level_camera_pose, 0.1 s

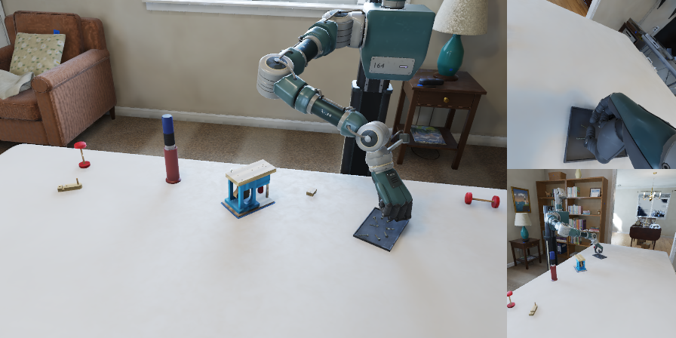R 369 640 841, -1 99 11, 51 10 -86, 0, tips 17 37 106, 19 57 108, 7 44 74, -10 41 66, -21 39 60. Base. Camera 662, 1 51 86, 100 -1 0
R592660460499599511551510414000t500500500i500500500m500500500r500500500l500500500 B500500500

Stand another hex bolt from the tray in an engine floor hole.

R592664460499599511550510414000i499500500
